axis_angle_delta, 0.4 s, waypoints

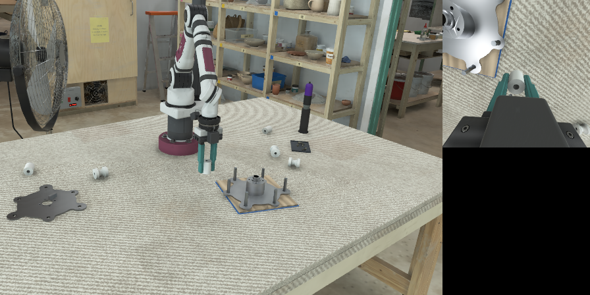R 349 -136 841, 0 -1 -100, -16 -99 1, 29. Camera 1332 -920 1419, -70 60 -37, 63 77 6

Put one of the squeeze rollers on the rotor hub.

position: 1.2 11.3 0.7; rotation: 0.15 0.01 -0.99 5.6; gripper: 2.0
